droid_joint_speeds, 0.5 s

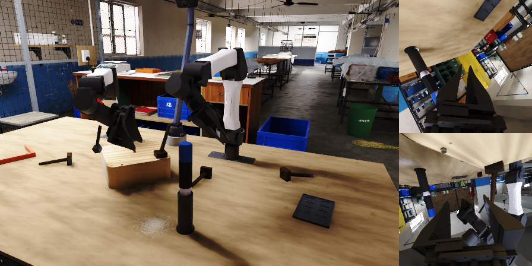R joints 31 48 45 61 28 -62, 442 87 914, -28 86 -42, -95 -32 -2, 74. L joints 11 0 101 53 142 7, 393 369 955, 41 72 -55, -33 69 65, 16. Camera 1135 604 1220, -88 -37 -30, -39 92 2

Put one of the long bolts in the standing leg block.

[0.00, 0.00, 0.00, 0.00, 0.00, 0.00, 0.01, -0.51, 0.20, 0.02, -0.24, -0.19, 0.30, 0.79]
